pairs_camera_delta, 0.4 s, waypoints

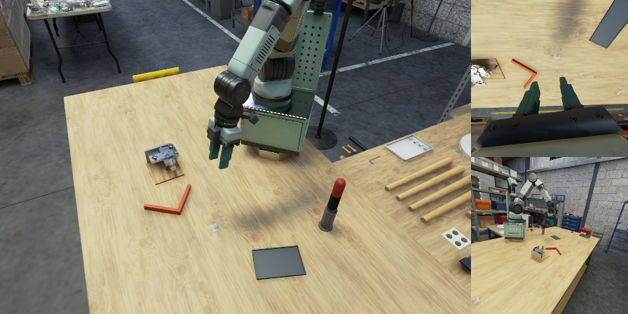R -50 8 883, -19 82 54, 61 53 -59, 41. Camera 841, 1 -75 -66

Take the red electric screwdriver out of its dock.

position x=+93 y=+22 z=-36 rotation rx=+2.6 ry=-8.6 rz=-11.0 grip=+6
